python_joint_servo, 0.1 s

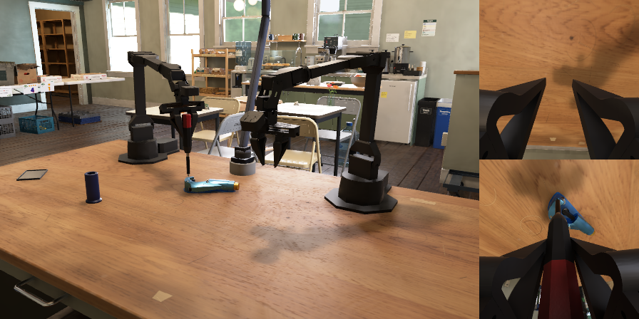R joints 66 2 98 -1 58 4, 244 -65 184, 17 34 -92, -89 46 0, 28. L joints 28 -2 103 0 79 28, 365 308 172, 1 -1 -100, 0 100 -1, 34. Camera 1244 776 450, -81 -52 -26, -54 84 0
right.servo_j([1.154, 0.042, 1.704, -0.024, 1.007, 0.064])
right.gripper.move(0.028)
left.servo_j([0.488, -0.039, 1.792, 0.003, 1.378, 0.484])
left.gripper.move(0.034)

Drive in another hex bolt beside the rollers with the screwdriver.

right.servo_j([1.153, 0.042, 1.711, -0.024, 1.000, 0.064])
right.gripper.move(0.018)
